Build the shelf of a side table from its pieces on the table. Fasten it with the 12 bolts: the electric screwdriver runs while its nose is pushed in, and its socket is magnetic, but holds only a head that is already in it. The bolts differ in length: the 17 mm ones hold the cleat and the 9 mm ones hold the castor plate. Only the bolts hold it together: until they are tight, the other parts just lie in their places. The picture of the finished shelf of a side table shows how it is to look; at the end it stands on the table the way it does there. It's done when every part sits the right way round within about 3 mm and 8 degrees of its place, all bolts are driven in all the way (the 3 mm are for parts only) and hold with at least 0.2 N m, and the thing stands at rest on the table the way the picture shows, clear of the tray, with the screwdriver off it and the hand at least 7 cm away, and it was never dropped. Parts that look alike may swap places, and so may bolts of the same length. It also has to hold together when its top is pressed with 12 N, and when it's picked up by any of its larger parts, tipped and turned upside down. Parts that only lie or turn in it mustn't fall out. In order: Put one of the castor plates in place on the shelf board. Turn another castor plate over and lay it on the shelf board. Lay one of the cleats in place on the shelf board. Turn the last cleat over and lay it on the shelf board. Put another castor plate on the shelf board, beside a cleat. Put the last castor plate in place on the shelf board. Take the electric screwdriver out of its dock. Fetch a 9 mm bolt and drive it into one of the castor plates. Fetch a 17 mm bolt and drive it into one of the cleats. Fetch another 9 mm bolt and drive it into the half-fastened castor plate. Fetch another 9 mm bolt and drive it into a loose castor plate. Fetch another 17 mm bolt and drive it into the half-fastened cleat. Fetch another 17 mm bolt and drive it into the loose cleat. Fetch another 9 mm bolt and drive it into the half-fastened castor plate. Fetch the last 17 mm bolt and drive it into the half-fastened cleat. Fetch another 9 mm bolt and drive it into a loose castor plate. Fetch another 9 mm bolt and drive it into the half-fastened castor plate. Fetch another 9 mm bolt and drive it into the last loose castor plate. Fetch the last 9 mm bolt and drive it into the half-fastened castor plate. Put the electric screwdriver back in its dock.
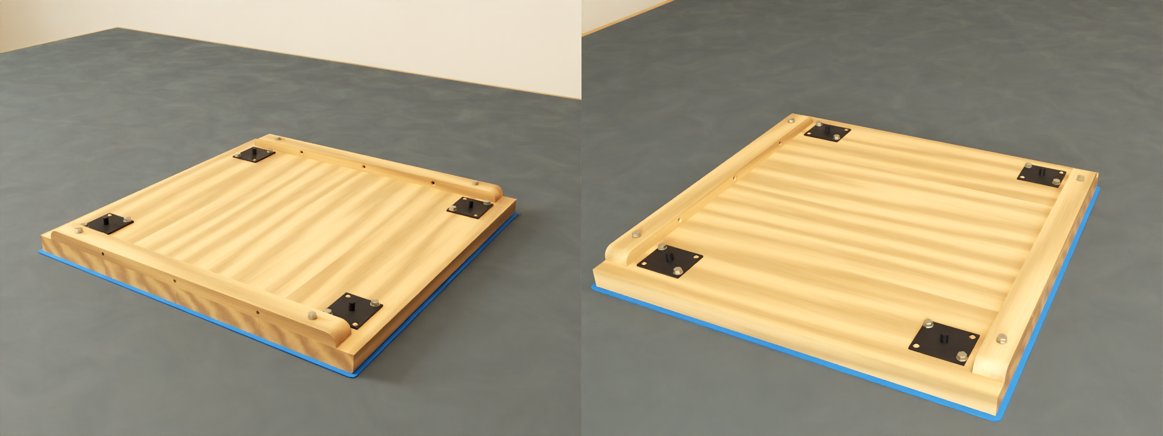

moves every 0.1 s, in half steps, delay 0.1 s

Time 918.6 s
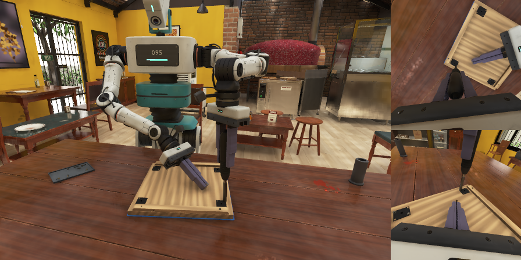C518 R508598410565554447437499422001e402545486 L518573398498600498446501584030e555502465

L499496504
L501496504502500500500
hold
L500496502502500498500
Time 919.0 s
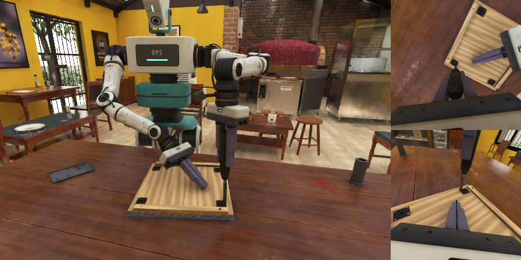C518 R508598410565554447437500422001e402545486 L517573399498600496446502584030e556502465

L499496504
L500496502500500500500
L500496502
L498496502500498498500
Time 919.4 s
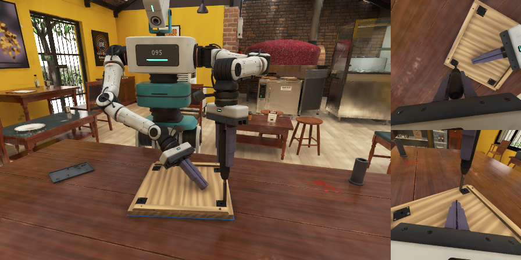C518 R508598410565554447437500422001e402545486 L517573399498600495446503584030e556502466

L496494503
hold
L500494502500500500500
L499496504498500498500
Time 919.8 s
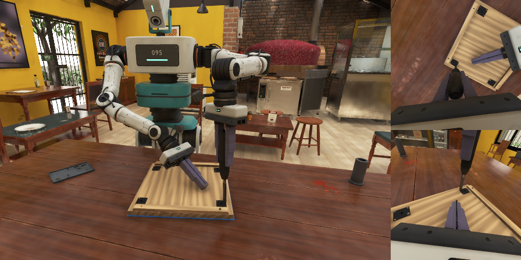C518 R508598410565554447437500422001e402545486 L517573399499600495445504584030e556502466

hold
L498496502500502498500
L499496504
L499496504497500496500
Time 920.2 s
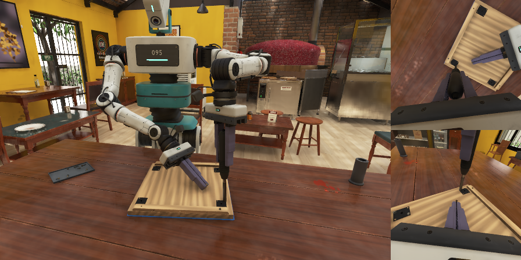C518 R508598410565554447437500422001e402545486 L517573400500600493446506584030e557502466

L499496504
L499496504497500496500
L499496504
L499496504497500496500
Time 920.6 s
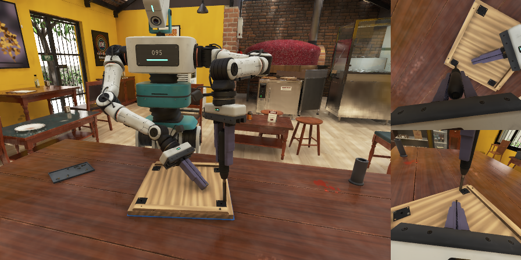C518 R508598410565554447437500422001e402545486 L517573400500600492445507584030e558502467

L497494505
L497494505495500497500
L497494505
L497494505
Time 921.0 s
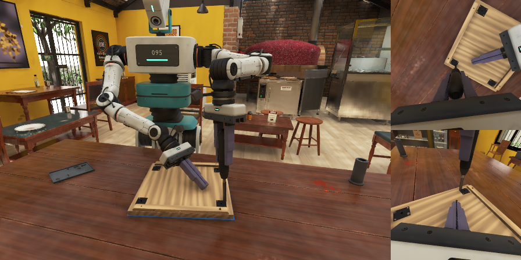C518 R508598410565554447437500422001e402545486 L517573400501600491445508583030e558502467

L497494505497502496500
hold
hold
hold
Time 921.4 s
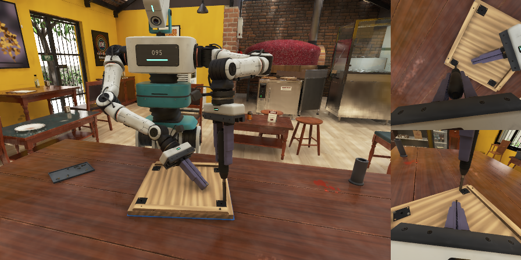C518 R508598410565554447437500422001e402545486 L517573400501600491446508583030e559502467

L497496505
hold
L497494505
hold
